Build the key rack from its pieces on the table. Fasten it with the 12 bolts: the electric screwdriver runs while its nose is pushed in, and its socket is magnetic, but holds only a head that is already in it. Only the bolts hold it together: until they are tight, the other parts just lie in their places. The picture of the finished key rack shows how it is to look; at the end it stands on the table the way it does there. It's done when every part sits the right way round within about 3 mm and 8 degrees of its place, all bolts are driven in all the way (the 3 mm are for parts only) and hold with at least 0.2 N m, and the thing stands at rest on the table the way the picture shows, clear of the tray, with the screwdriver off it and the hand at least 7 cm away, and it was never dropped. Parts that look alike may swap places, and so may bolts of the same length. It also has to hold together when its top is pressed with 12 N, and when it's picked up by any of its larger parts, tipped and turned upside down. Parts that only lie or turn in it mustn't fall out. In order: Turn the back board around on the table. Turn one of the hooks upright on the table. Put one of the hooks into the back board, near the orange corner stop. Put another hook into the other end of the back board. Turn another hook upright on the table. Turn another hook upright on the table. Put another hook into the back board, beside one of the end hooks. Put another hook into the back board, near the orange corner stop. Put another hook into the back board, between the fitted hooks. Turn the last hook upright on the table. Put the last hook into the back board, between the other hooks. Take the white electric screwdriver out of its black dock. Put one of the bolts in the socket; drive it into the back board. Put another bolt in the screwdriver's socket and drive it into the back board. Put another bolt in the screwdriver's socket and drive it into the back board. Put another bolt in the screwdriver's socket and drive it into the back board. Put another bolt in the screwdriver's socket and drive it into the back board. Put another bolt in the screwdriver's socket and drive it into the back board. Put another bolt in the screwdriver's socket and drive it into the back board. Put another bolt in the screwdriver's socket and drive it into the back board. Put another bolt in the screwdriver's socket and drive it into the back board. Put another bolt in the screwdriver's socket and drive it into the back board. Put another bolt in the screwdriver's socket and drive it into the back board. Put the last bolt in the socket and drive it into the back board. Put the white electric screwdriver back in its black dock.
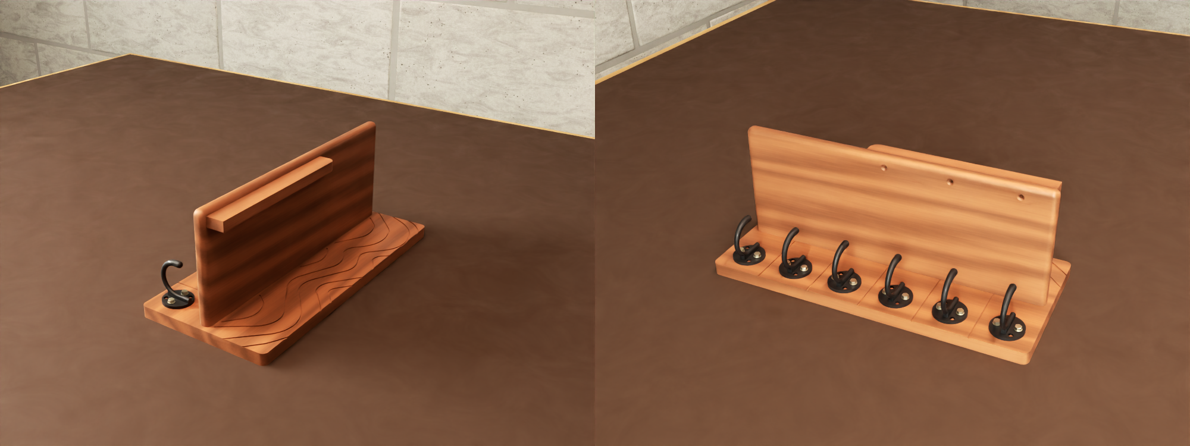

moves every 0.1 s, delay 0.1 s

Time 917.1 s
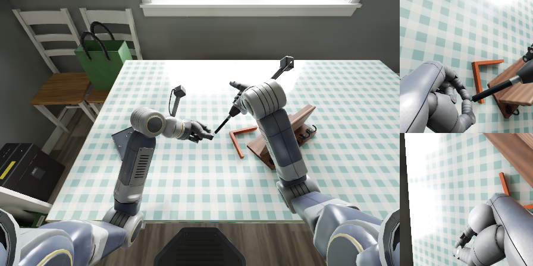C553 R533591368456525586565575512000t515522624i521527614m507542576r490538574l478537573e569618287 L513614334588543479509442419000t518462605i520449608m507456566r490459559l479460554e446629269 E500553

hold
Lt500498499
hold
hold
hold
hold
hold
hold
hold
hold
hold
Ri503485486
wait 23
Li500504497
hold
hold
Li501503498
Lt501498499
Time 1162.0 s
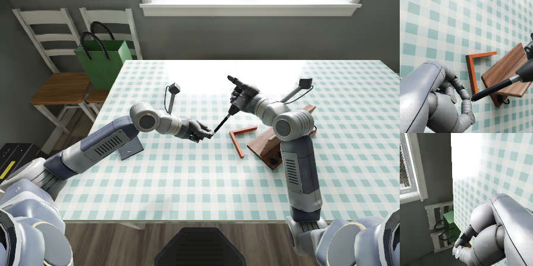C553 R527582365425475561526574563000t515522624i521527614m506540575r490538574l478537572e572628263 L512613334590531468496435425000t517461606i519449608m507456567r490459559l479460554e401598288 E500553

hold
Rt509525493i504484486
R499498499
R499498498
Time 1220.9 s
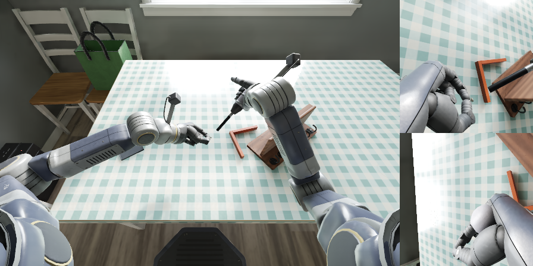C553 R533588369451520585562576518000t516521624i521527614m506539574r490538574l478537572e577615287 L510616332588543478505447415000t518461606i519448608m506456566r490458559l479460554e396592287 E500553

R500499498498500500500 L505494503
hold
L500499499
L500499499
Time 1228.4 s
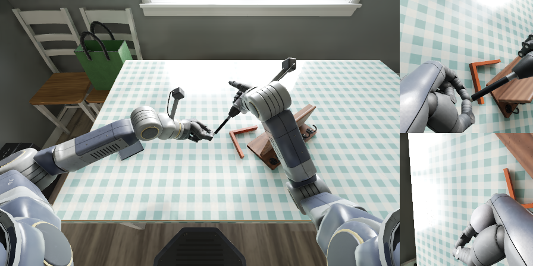C553 R532591369451521585562577517000t516521624i521527614m506539574r490538574l478537572e576617286 L512614334588543478505447415000t517461606i519448608m506456566r490458559l479460554e398591291 E500553

hold
R499500499 L500500499
hold
R498499498
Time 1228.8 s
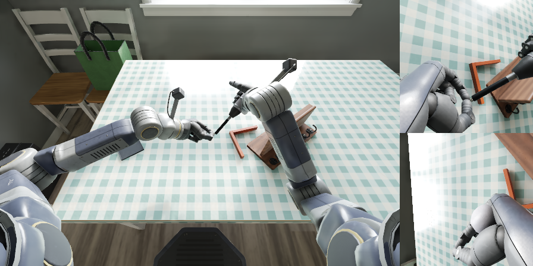C553 R532591369451521585562577517000t516521624i521527614m506539574r490538574l478537572e576617285 L512614334588543478505447415000t518461606i519448608m506456566r490458559l479460554e398591291 E500553

hold
R500499497 L501498499
R500500497 L501498499
R499500497t508527492
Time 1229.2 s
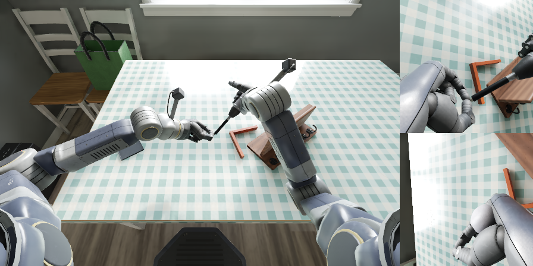C553 R532591368451521585562576518000t516521624i521527614m506539574r490538574l478537572e576617285 L512614334588543478505447416000t518461606i519448608m506456566r490458559l479460554e398591291 E500553

hold
hold
R499499499
R500499499
R501498500
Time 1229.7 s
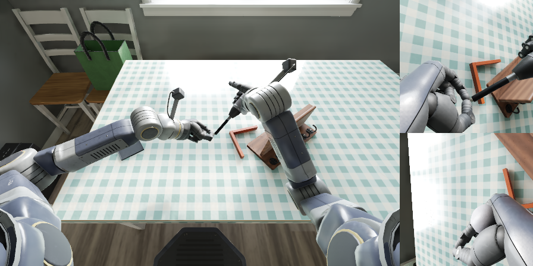C553 R532591368451521584562577517000t516521624i521527614m506539574r490538574l478537572e576617285 L512614333588543478505447416000t518461607i519448608m506456566r490458559l479460554e398591291 E500553

R502497501
R501497501i503486488
hold
hold
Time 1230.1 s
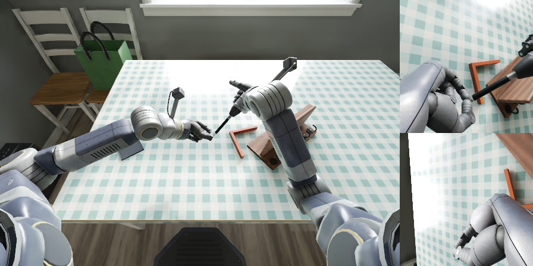C553 R532591369451521585562577517000t516521624i521527614m506539574r490538574l478537572e576616286 L512614334588542478505447415000t518461607i519448608m506456566r490458559l479460554e398591291 E500553

Ri503485486
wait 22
Lt500497498
hold
hold
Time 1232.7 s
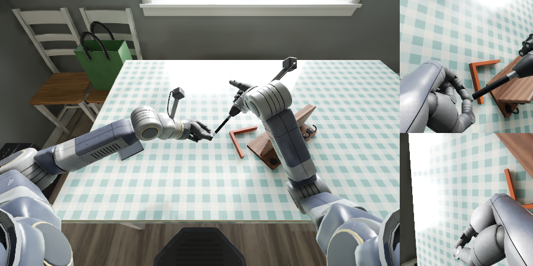C553 R532590369451520585562577517000t515522624i521527614m506539574r490538574l478537572e576616286 L512614334588543478505447415000t518461606i519448608m506456566r490458559l479460554e398591291 E500553

hold
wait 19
R500498498
R500498497
R499498497
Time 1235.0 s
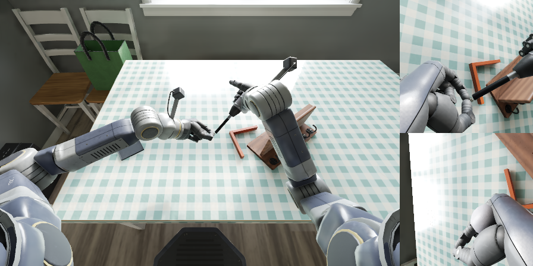C553 R532590369451520585562577517000t515521624i521527614m506539574r490538574l478537572e576616286 L512614334588543478505447415000t518461606i519448608m506456566r490458559l479460554e398591291 E500553

hold
R499499499
R500500499
hold
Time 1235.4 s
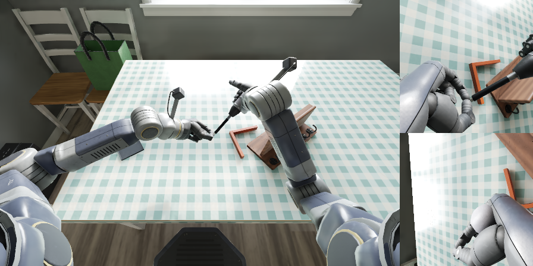C553 R532590369451520585562577517000t515521624i521527614m506539574r490538574l478537572e575616286 L512614334588543478505447415000t518461606i519448608m506456566r490458559l479460554e398591291 E500553

hold
R500499498
R499499498
R499498498
R500498497
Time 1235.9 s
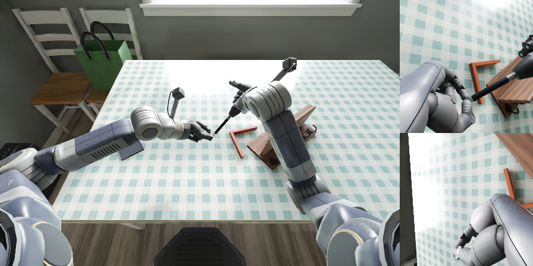C553 R532590368451520585562577517000t515521624i521527614m506539574r490538574l478537572e575617286 L512614334588543478505447415000t518461606i519448608m506456566r490458559l479460554e398591291 E500553

hold
hold
R500500499 Lt501497498
R500500500
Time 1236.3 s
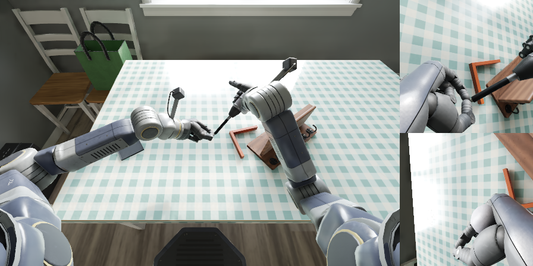C553 R532590368451520585562577517000t515521624i521527614m506539574r490538574l478537572e575617286 L512614334588543478505447415000t518461606i519448608m506456566r490458559l479460554e398591291 E500553

R499500500
hold
R500498498
R500499497
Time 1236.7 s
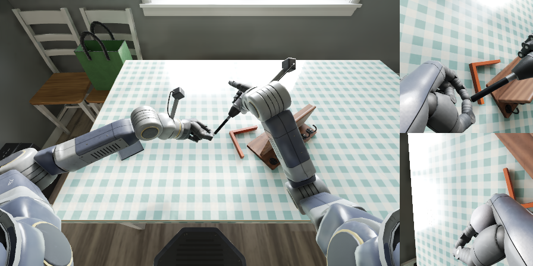C553 R531591368451521585562577517000t515521624i521527614m506539574r490538574l478537572e575617286 L512614334588543478505447415000t518461606i519448608m506456566r490458559l479460554e398591291 E500553

R500499498501499501500
R498498498504495503500
R498497498
R502502499495504496500
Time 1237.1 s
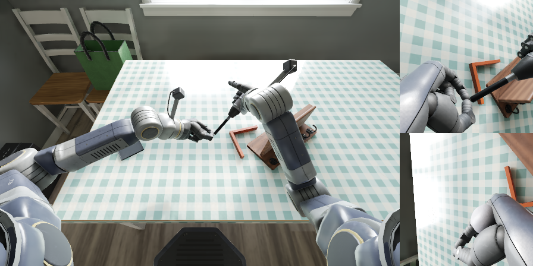C553 R531590368449519584561577520000t515521624i521527614m506539574r490538574l478537572e575618283 L512614334588543478505447415000t518461606i519448608m506456566r490458559l479460554e398591291 E500553

R505505500490509492500
R501501499496504497500t509527493
R498497498503497502500
R499496498504496502500
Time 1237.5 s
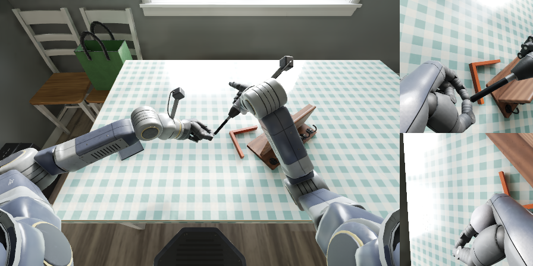C553 R532592368454525585564576513000t515521624i521527614m506539574r490538574l478537572e574616287 L513614334588543478505447416000t518461606i519448608m506456566r490458559l479460554e398591291 E500553

R501496499t509527492
R502497501e505497501
R503497501 Lt500497498
hold
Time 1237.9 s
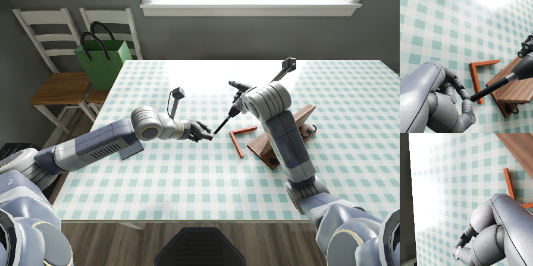C553 R532590369451520585562576518000t516521624i521527614m506539574r490538574l478537572e575617286 L512614334588543478505447415000t518461606i519448608m506456566r490458559l479460554e398591291 E500553

hold
hold
R500499499 L500500499i501503498
L500500499
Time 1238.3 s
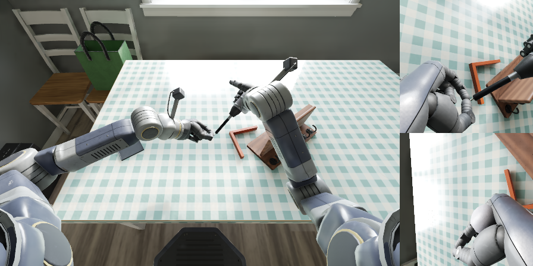C553 R532590369451520585562576518000t516521624i521527614m506539574r490538574l478537572e576616286 L512614334588543478505447415000t518460606i519449608m506456566r490458559l479460554e398591291 E500553

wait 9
Ri503486487
hold
hold
hold
hold
hold
hold
hold
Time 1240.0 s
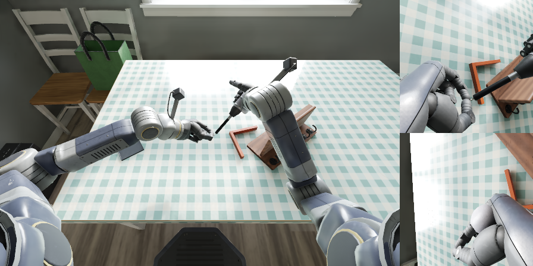C553 R532590369451520585562576518000t516521624i521527614m506539574r490538574l478537572e576617286 L512614334588543478505447415000t518460606i520449608m506456566r490458559l479460554e398591291 E500553

hold
hold
hold
hold
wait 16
